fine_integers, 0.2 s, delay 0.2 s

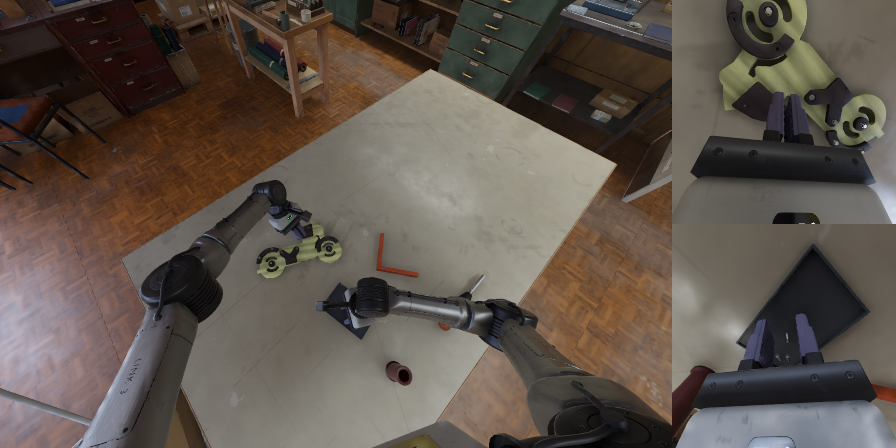R 288 -77 31, -1 26 -97, 100 -3 -2, 30. L 570 12 47, -42 -29 -86, -58 82 0, 6. Base. Head -16 62. Camera 222 -17 732, 45 -13 -88, -27 -96 0
28819,-7750,3144,-21040,-20474,-2616,3025,57041,1221,4696,7977,-24950,2144,604,0,0,0,-2752,10823

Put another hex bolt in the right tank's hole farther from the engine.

28820,-7767,2944,-21039,-20475,-2614,1125,57075,1103,4146,7987,-24950,2139,1,8,4,1,-2756,10823
